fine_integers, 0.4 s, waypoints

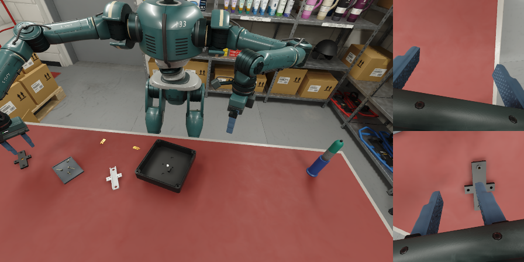R 494 -526 87, 1 0 -100, 77 -63 0, 45. L 410 291 258, 0 1 -100, -94 34 0, 100. Base. Camera 899 171 677, -70 -2 -71, -8 100 5
49398,-52558,8659,28398,13418,133,4538,41017,29062,25792,-18018,25690,74,10040,0,0,0

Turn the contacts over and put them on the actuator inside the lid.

47321,-59185,7164,29077,11919,42,4115,41024,29060,25806,-18015,25686,74,10040,-3,17,1
